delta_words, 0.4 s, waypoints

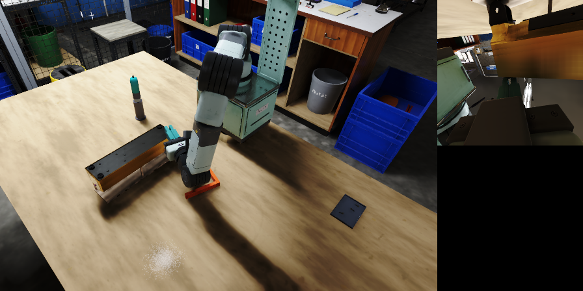R -149 650 763, -48 -4 88, -88 0 -48, 5. Camera 790, 3 68 73, 100 -4 0

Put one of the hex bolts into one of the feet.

R right 1 down 1 tipaway 0 close 5
